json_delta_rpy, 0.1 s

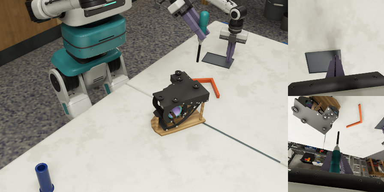R 516 197 335, 66 26 -70, -37 93 0, 29. L 406 566 15, 0 -1 -100, 89 45 0, 2. Base. Camera 1258 -737 971, -59 51 -63, 64 77 2

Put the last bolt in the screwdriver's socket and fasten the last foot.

{"right": {"grip": 0.00}, "left": {"position": {"x": 0.7, "y": -1.4, "z": 8.5}, "rotation": {"roll": -0.1, "pitch": -0.1, "yaw": 0.3}, "grip": 0.00}}
